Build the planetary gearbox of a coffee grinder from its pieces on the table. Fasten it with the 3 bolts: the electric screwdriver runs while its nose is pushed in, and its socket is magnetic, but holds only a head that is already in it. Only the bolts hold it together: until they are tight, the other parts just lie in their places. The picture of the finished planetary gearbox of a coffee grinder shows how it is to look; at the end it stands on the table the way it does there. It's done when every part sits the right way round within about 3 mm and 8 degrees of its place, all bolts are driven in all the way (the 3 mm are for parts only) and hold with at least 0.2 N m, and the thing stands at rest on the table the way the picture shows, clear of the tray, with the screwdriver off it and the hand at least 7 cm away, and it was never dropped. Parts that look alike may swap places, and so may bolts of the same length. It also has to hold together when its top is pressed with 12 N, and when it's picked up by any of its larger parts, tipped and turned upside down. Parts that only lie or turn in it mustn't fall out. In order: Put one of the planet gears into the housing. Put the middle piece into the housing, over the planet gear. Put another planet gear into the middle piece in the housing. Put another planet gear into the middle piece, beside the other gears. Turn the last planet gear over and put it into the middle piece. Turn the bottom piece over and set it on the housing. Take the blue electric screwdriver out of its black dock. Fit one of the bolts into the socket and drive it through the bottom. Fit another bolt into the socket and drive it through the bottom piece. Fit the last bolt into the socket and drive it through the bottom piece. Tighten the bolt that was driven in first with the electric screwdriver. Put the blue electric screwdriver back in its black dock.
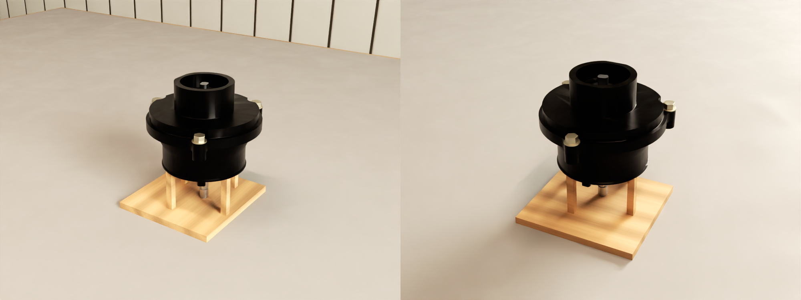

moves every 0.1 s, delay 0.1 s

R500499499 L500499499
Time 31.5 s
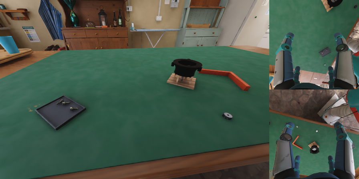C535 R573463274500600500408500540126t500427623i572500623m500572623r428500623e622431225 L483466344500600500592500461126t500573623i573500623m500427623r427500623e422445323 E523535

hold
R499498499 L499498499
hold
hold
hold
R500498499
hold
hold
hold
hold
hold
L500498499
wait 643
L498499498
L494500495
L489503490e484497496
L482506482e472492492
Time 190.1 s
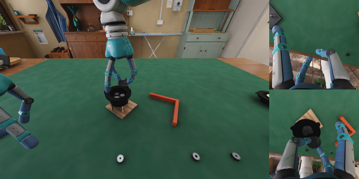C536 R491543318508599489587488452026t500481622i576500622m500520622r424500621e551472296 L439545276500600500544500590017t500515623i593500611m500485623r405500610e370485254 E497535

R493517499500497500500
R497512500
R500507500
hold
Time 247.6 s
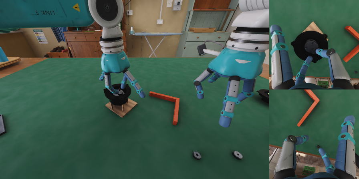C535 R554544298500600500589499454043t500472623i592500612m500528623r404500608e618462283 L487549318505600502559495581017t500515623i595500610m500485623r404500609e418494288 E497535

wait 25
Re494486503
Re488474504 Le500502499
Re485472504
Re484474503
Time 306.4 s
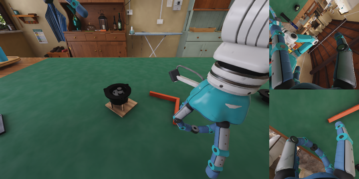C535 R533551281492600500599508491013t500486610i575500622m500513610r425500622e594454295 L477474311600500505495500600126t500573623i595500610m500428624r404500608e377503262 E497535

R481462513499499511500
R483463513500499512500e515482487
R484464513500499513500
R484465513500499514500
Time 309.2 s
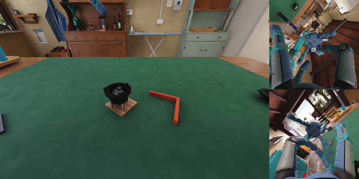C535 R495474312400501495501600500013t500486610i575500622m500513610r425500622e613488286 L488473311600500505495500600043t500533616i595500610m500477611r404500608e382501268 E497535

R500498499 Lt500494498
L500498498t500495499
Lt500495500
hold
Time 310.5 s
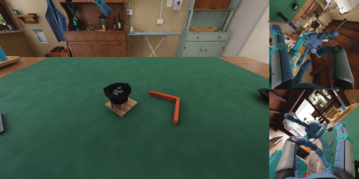C535 R495474312400501495501600500013t500486610i575500622m500513610r425500622e613488286 L489473311600500505495500600028t500521611i595500610m500480611r404500608e382501269 E497535

hold
hold
hold
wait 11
L502498499
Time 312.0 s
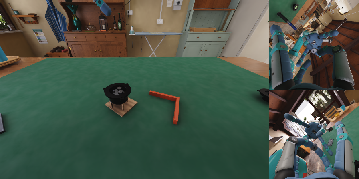C535 R495474312400501495501600500013t500486610i575500622m500513610r425500622e613488286 L489473311600500505495500600028t500521611i595500610m500480611r404500608e382501269 E497535

L506499499
L512499499
L517498500
L519497500
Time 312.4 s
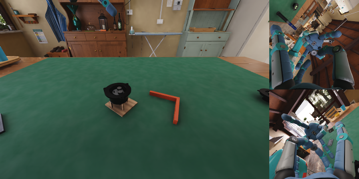C535 R495474312400501495501600500013t500486610i575500622m500513610r425500622e613488286 L492473311600500505495500600028t500521611i595500610m500480611r404500608e384500270 E497535

L513497500
L507498499
hold
hold
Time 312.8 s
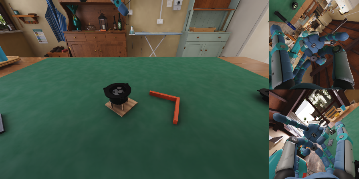C535 R495474312400501495501600500013t500486610i575500622m500513610r425500622e613488286 L498473312600500505495500600028t500521611i595500610m500480611r404500608e387499273 E497535

hold
hold
hold
hold
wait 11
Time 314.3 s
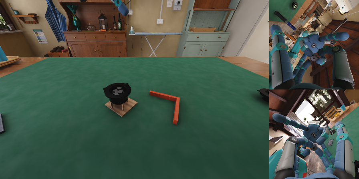C535 R495474312400501495501600500013t500486610i575500622m500513610r425500622e613488286 L498473312600500505495500600028t500521611i595500610m500480611r404500608e387499273 E497535

hold
L500499499
L500500499
L500500500
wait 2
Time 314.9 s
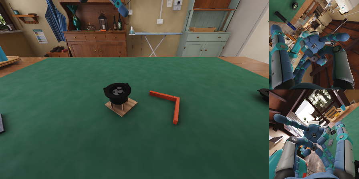C535 R495474312400501495501600500013t500486610i575500622m500513610r425500622e613488286 L498474312600500505495500600028t500521611i595500610m500480611r404500608e387499273 E497535

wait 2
Lt500498500m500503500
Lt500496500m500505500
Lt500496500m500505500
Lt500496500m500506500
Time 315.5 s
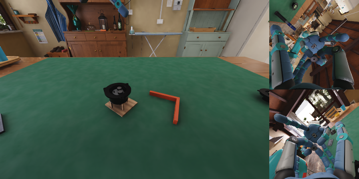C535 R495474312400501495501600500013t500486610i575500622m500513610r425500622e613488286 L498474312600500505495500600022t500518611i595500610m500482612r404500608e387499273 E497535

Lt500496500m500506499
Lt500496500m500501499
Lt500496500
Lt500498498i501500499m500506496r501500501
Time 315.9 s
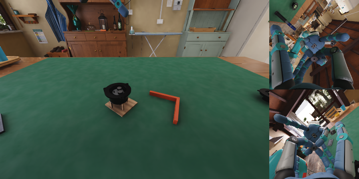C535 R495474312400501495501600500013t500486610i575500622m500513610r425500622e613488286 L498474312600500505495500600016t500514612i595500610m500485612r404500608e387499273 E497535

Lt500495496i498500501m500513493r503500503
Lt500493493i496500504m500517489r505500504
Lt500492494i494500505r505500504
Li495500504m500515490r505500504
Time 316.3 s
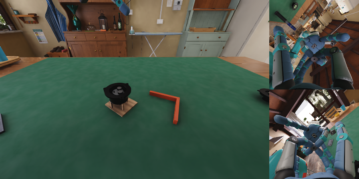C535 R495474312400501495501600500013t500486610i575500622m500513610r425500622e613488286 L498474312600500505495500600013t500513611i592500612m500487611r406500610e387499273 E497535

Li495500504r505500504
Lr505500504
Li497500502r506500504
Lr506500504
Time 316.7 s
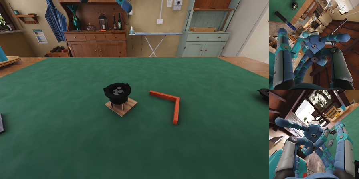C535 R495474312400501495501600500013t500486610i575500622m500513610r425500622e613488286 L498474312600500505495500600012t500513610i586500617m500487611r412500615e387499273 E497535

Lr506500503
Li499500501r506500503
Li498500501r506500503
Li499500501r506500503
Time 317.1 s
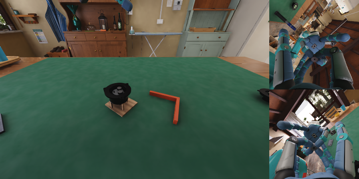C535 R495474312400501495501600500013t500486610i575500622m500513610r425500622e613488286 L498474312600500505495500600012t500513610i585500618m500487611r420500619e387499273 E497535

Lt500492494
Li502500498
hold
hold
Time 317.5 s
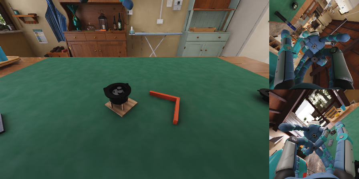C535 R495474312400501495501600500013t500486610i575500622m500513610r425500622e613488286 L498474312600500505495500600012t500513610i582500619m500487611r424500622e387499273 E497535

Lt500492495
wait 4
Lt500494496i503500498m500511493
Lt500498499i501500499m500504498
Lt500501500i501500500m500499500
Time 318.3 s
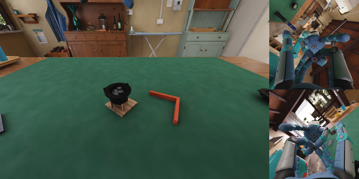C535 R495474312400501495501600500013t500486610i575500622m500513610r425500622e613488286 L498474312600500505495500600012t500513610i580500620m500487611r425500622e387499273 E497535

Lt500502500m500498500
Lt500504499i502500499m500497499
Lt500505500i502500499m500496499r499500499
Lt500505500i508500494m500494499r490500494
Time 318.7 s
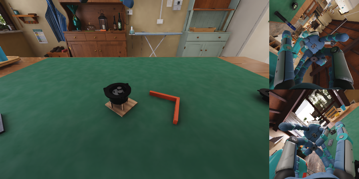C535 R495474312400501495501600500013t500486610i575500622m500513610r425500622e613488286 L498474312600500505495500600018t500515610i580500620m500484612r425500622e387499273 E497535

Lt500503501i506500496m500496500r486500492
Lt500502501i510500493r485500491
Li508500494
Lr493500495
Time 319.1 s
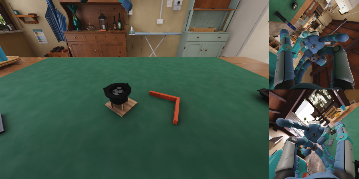C535 R495474312400501495501600500013t500486610i575500622m500513610r425500622e613488286 L498474312600500505495500600027t500520611i585500617m500480611r413500615e387499273 E497535

Li507500494r494500496
Li506500495
Lr498500498
hold
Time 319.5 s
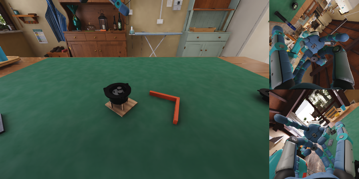C535 R495474312400501495501600500013t500486610i575500622m500513610r425500622e613488286 L498474312600500505495500600028t500521611i594500611m500479611r404500609e387499273 E497535

Lr498500498
Lr498500498
Lr498500498
Lr498500498
hold
Lr498500498
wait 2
Lr498500498
hold
Lr498500498
hold
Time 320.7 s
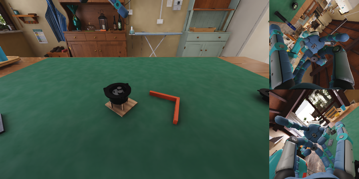C535 R495474312400501495501600500013t500486610i575500622m500513610r425500622e613488286 L498474312600500505495500600028t500521611i596500609m500479611r409500613e387499273 E497535

hold
L500498498
hold
L500498498
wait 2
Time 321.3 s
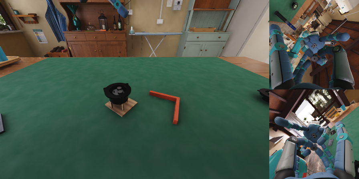C535 R495474312400501495501600500013t500486610i575500622m500513610r425500622e613488286 L498474311600500505495500600028t500521611i596500609m500479611r410500614e387499273 E497535

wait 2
Lt500497500m500503500r494500495
Lt500495500m500505500
hold
Lt500496500m500505500r497500497
Lt500496500m500505500
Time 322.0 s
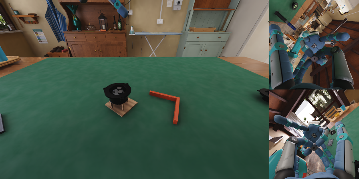C535 R495474312400501495501600500013t500486610i575500622m500513610r425500622e613488286 L498474311600500505495500600019t500516611i596500609m500484611r405500610e387499273 E497535

Lt500501500m500505500
Lm500503500
Lt500497497m500505496r498500498
Lt500491495i497500503m500510492r501500500
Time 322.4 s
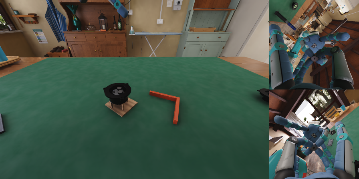C535 R495474312400501495501600500013t500486610i575500622m500513610r425500622e613488286 L498474311600500505495500600016t500517611i596500609m500487612r407500611e387499273 E497535

Lt500489493i494500505m500513489r503500502
Li494500505m500513491r504500503
Li494500504r504500503
Li495500504
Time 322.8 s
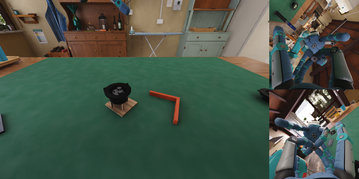C535 R495474312400501495501600500013t500486610i575500622m500513610r425500622e613488286 L498474311600500505495500600013t500514610i591500613m500488610r413500616e387499273 E497535

Li494500504r501500501
Li494500504
Lt500491495
Li495500503
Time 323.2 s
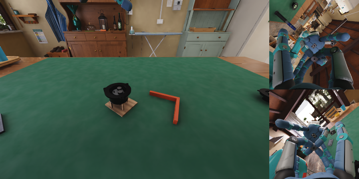C535 R495474312400501495501600500013t500486610i575500622m500513610r425500622e613488286 L498474311600500505495500600012t500514610i584500618m500488610r415500618e387499273 E497535

Li496500502
Lt500491494
Li497500501
Li497500501
Li497500501
Li497500501
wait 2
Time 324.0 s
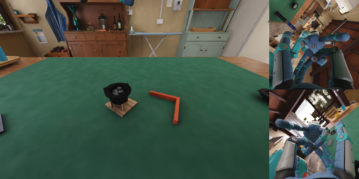C535 R495474312400501495501600500013t500486610i575500622m500513610r425500622e613488286 L498474312600500505495500600012t500514611i577500621m500488610r415500618e387499273 E497535

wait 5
Rt500507495m500489493
Rt500503498m500496497
Rt500499500m500501500 Lt500491493
Rt500498500m500502500
Rt500496500m500503500
Rt500496500m500504500 Lt500491494
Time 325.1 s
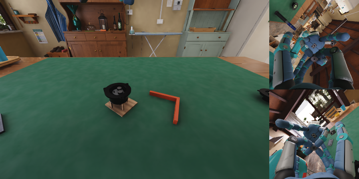C535 R495474312400501495501600500016t500485611i575500622m500515611r425500622e613488286 L498474311600500505495500600012t500513610i575500621m500488610r415500618e387499273 E497535

Rt500494500i510500495m500506500r491500495
Rt500496500i515500491r486500492
Ri515500490r485500491
Rt500499501i512500491r487500491
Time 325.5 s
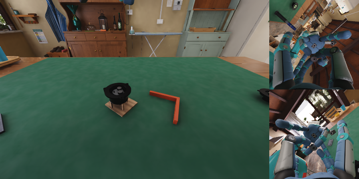C535 R495474312400501495501600500027t500479611i583500619m500520611r418500619e613488286 L498474311600500505495500600012t500513610i575500621m500487610r415500618e387499273 E497535

Ri508500494
Ri505500496r494500496
Ri503500498
hold
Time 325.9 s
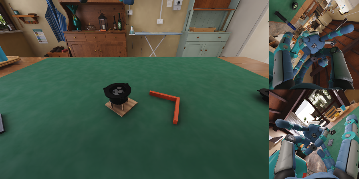C535 R495474312400501495501600500030t500478611i595500610m500521611r405500610e613488286 L498474311600500505495500600012t500513610i575500621m500487610r415500618e387499273 E497535

Ri501500499
Rr498500498
hold
Ri502500498
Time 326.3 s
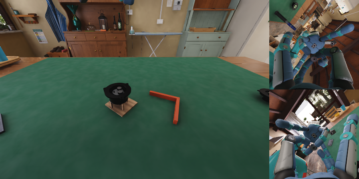C535 R495474312400501495501600500030t500478612i595500610m500521611r406500610e613488286 L498474311600500505495500600012t500513610i575500621m500487610r415500618e387499273 E497535

Ri502500498
hold
hold
hold
Ri502500498
hold
hold
Ri502500498
hold
Ri502500498
Ri504500496
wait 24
R501498499
R505498499 L499498499
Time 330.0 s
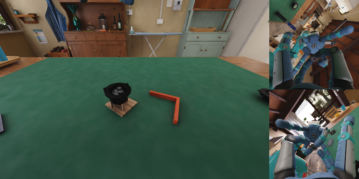C535 R495474312400501495501600500030t500478612i592500612m500521611r405500610e613488286 L498474311600500505495500600012t500513610i575500621m500487610r415500618e387499273 E497535

R512498500e509500494 L497498499
R521498502 L494498498
R529499503 L491499498
R534500503500500498500 L490500498
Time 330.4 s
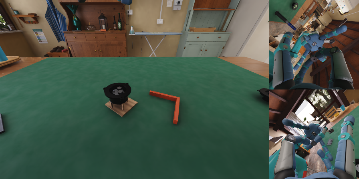C535 R500474312400501495501600500030t500478612i592500612m500521611r405500610e617488283 L496474311600500505495500600012t500513610i575500621m500487610r415500618e386499272 E497535

R538503503500500495500 L490503498500500502500
R542508503501500491500 L490509498500500505500
R544513503501499488500 L489515497499500508500
R544514503501499487500e522479479 L489522495499500512500
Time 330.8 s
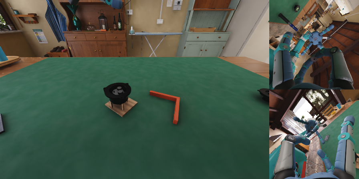C535 R517476314400509495509600500030t500478612i592500612m500521611r405500610e627486274 L492476311600504505495500600012t500513610i575500621m500487610r415500618e383499270 E497535

R543514504501500486500 L489526495499500515500m500514491
R543514504501500485500 L489528495499500517500
R543513503501500485500 L489528495499500517500
R543512503501500486500 L491528495499501517500m500514490
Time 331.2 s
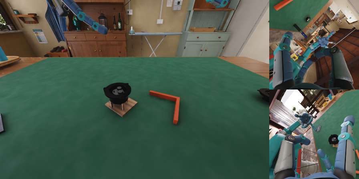C535 R537484316405529495529596501030t500478612i592500612m500521611r405500610e635478265 L487488309597525505494500600012t500513610i575500621m500487610r415500618e377493267 E497535

R542512504501500486500 L491528494499501517500
R543512504500500486500 L490529494499500517500
R543512504501500485500 L489530494499500517500
R542513504501500485500 L489530493500500516500
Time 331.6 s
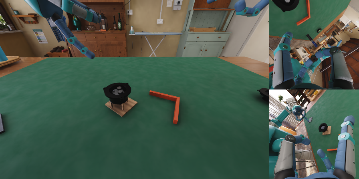C535 R556490318413549495549587502030t500478612i592500612m500521611r405500610e639471258 L482503307587549504495501600012t500513610i575500621m500487610r415500618e374485267 E497535

R542513504501500486500 L490529493500500516500
R541513505501499486500 L490529495499500516500
R542513506500500486500 L490529497499500517500
R543514506501500486500 L491529497499500517500
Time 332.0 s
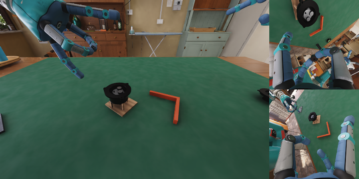C535 R575497320426567496567574504030t500478612i592500612m500521611r405500610e641467255 L477517305573568504495500600012t500513610i575500621m500487610r415500618e375482268 E497535

R545515504501500485500e501492496 L492529496499500517500t500492495
R544514502501500485500 L491529495499500517500
R543514502501500486500 L491530494499500517500
R543514503501500486500 L491531494499500517500
